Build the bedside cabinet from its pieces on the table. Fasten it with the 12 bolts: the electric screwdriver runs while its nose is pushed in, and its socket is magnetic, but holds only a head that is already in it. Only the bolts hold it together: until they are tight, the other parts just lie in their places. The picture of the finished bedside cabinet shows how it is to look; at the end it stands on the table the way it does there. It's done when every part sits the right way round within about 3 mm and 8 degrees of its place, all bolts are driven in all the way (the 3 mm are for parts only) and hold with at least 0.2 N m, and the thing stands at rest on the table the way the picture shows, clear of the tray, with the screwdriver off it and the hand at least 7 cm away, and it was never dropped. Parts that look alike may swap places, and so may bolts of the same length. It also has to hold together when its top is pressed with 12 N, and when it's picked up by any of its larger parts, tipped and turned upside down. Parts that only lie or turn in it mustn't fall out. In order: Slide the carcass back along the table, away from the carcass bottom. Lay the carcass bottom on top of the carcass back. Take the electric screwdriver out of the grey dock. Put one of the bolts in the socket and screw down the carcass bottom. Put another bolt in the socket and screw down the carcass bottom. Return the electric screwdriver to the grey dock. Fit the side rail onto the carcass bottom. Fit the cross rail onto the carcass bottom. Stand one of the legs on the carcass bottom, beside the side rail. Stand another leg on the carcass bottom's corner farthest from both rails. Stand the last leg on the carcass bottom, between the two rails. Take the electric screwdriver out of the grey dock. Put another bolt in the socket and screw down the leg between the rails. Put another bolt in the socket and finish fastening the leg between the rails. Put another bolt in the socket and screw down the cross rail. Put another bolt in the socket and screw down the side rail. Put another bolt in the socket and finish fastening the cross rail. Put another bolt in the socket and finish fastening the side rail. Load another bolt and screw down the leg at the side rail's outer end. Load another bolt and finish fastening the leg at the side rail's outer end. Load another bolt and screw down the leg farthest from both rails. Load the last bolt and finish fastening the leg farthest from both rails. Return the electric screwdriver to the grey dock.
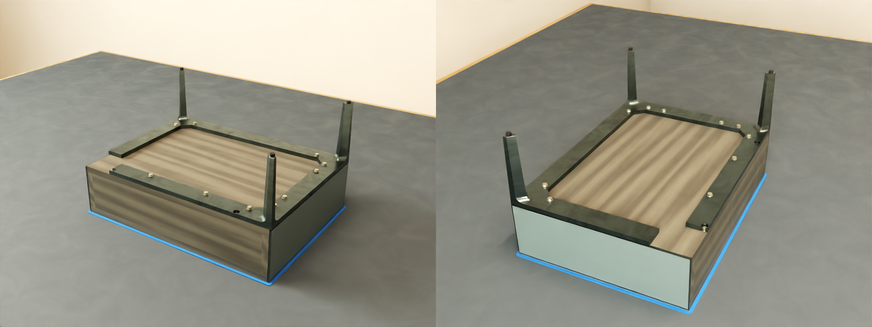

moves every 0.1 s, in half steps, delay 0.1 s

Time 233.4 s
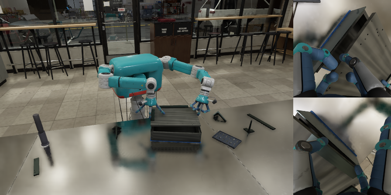C527 R502666522495600500507501600078t500456623i592500612m500548624r409500613e432608533 L580666518472590467493464407007t500501624i519500591m500481591r481500591e596625609

R533492497 L464498486499512506500t500500499
R528494499 L458498494t500499500
hold
hold
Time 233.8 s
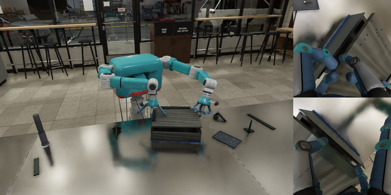C527 R503667521495600500508501600078t500456623i592500612m500548624r409500613e434609534 L582667515472590467490463408006t500500623i519500591m500481591r481500591e592625605

R524488501 L456494502
hold
Lt500502501
hold
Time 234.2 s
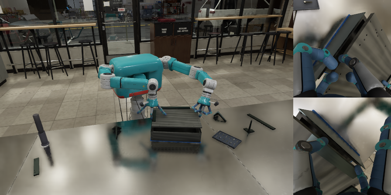C527 R503668521495600500508501600078t500456623i592500612m500548624r409500613e434609534 L582668515472590467490463408005t500499623i519500591m500481591r481500591e592625605

hold
hold
Lt500502501
hold
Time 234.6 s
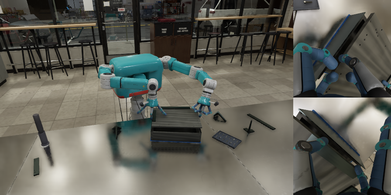C527 R503668521495600500508501600078t500456623i592500612m500548624r409500613e434609534 L582668515472590467490463408006t500499623i519500591m500481591r481500591e592625605

hold
hold
Lt500502501
hold
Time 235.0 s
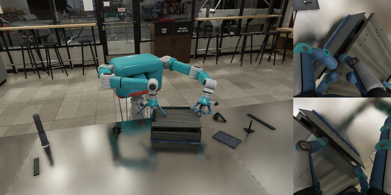C527 R503668521495600500508501600078t500456623i592500612m500548624r409500613e434609534 L582668515472590467490463408006t500500623i519500591m500481591r481500591e592625605

hold
Lt500502502
hold
hold
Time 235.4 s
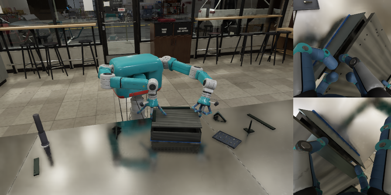C527 R503668521495600500508501600078t500456623i592500612m500548624r409500613e434609534 L582668515472590467490463408006t500500623i519500591m500481591r481500591e592625605

hold
hold
Lt500503501
hold
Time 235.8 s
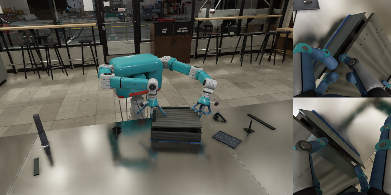C527 R503668521495600500508501600078t500456623i592500612m500548624r409500613e434609534 L582668515472590467490463408006t500500624i519500591m500481591r481500591e592625605

hold
hold
Lt500502501
hold
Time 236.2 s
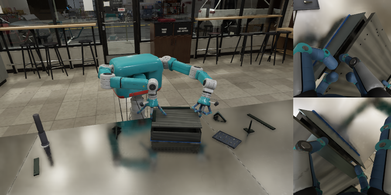C527 R503668521495600500509501600078t500456623i592500612m500548624r409500613e434609534 L582668515472590467490463408007t500501623i519500591m500481591r481500591e592625605

hold
hold
hold
Lt500501501
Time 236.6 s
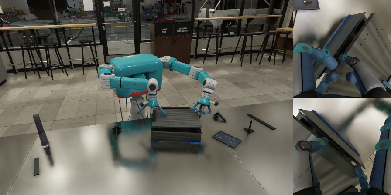C527 R503668521495600500509501600078t500456623i592500612m500548624r409500613e434609534 L582668515472590467490463408007t500501623i519500591m500481591r481500591e592625605

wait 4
Lt500502500
hold
hold
hold
Lt500500501
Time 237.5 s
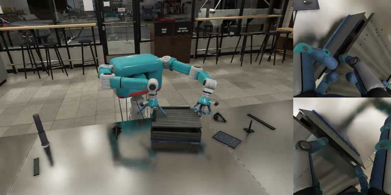C527 R503668521495600500508501600078t500457623i592500612m500548624r409500613e434609534 L582668515472590467490463408006t500499623i519500591m500481591r481500591e592625605

hold
hold
Lt500501501
hold
Lt500502501
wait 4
Lt500502501
hold
hold
Lt500502502
hold
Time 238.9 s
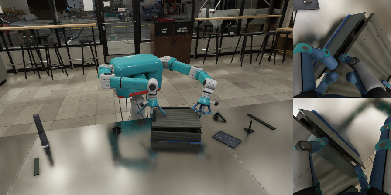C527 R503668521495600500508501600078t500456623i592500612m500548624r409500613e434609534 L582668515472590467490463408006t500500623i519500591m500481591r481500591e592625605

hold
hold
Lt500503501
hold
hold
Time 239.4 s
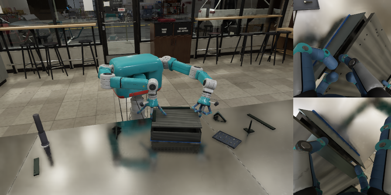C527 R503668521495600500508501600078t500456623i592500612m500548624r409500613e434609534 L582668515472590467490463408006t500500623i519500591m500481591r481500591e592625605

hold
hold
hold
hold
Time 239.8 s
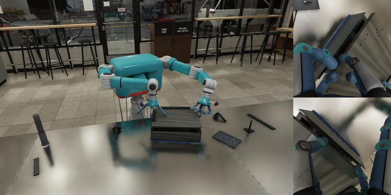C527 R503668521495600500509501600078t500456623i592500612m500548624r409500613e434609534 L582668515472590467490463408007t500500623i519500591m500481591r481500591e592625605

hold
hold
hold
Lt500501501
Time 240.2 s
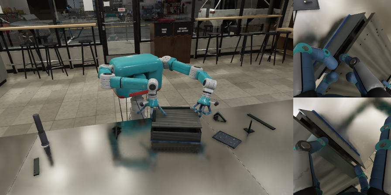C527 R503668521495600500509501600078t500456623i592500612m500548624r409500613e434609534 L582668515472590467490463408007t500501623i519500591m500481591r481500591e592625605

hold
hold
hold
hold
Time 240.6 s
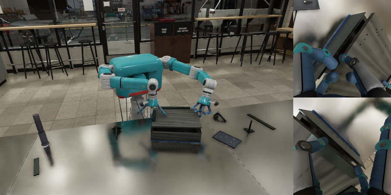C527 R503668521495600500508501600078t500456623i592500612m500548624r409500613e434609534 L582668515472590467490463408006t500500623i519500591m500481591r481500591e592625605

hold
hold
hold
hold
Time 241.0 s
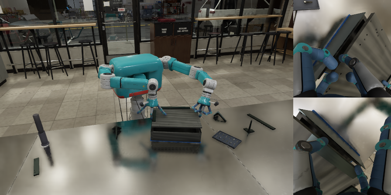C527 R503668521495600500508501600078t500456623i592500612m500548624r409500613e434609534 L582668515472590467490463408006t500500623i519500591m500481591r481500591e592625605

hold
hold
hold
hold
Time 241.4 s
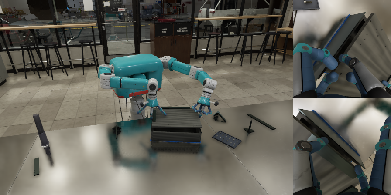C527 R503668521495600500508501600078t500456623i592500612m500548624r409500613e434609534 L582668515472590467490463408006t500500623i519500591m500481591r481500591e592625605

Lt500502500
hold
hold
Lt500502501
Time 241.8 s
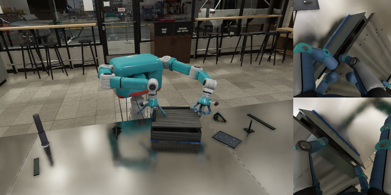C527 R503668521495600500508501600078t500456623i592500612m500548624r409500613e434609534 L582668515472590467490463408006t500500623i519500591m500481591r481500591e592625605

hold
Lt500501501
hold
hold
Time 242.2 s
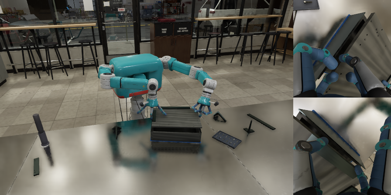C527 R503668521495600500508501600078t500456623i592500612m500548624r409500613e434609534 L582668515472590467490463408006t500500623i519500591m500481591r481500591e592625605

Lt500501501
hold
hold
hold
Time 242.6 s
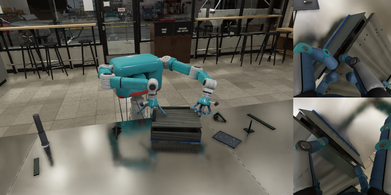C527 R503668521495600500508501600078t500456623i592500612m500548624r409500613e434609534 L582668515472590467490463408006t500500623i519500591m500481591r481500591e592625605

hold
hold
hold
hold
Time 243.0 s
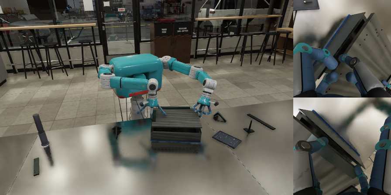C527 R503668521495600500508501600078t500456623i592500612m500548624r409500613e434609534 L582668515472590467490463408006t500500623i519500591m500481591r481500591e592625605

hold
hold
hold
hold
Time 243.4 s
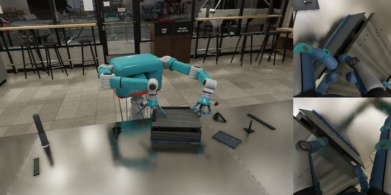C527 R503668521495600500508501600078t500456623i592500612m500548624r409500613e434609534 L582668515472590467490463408006t500500623i519500591m500481591r481500591e592625605

hold
hold
Lt500501502
hold
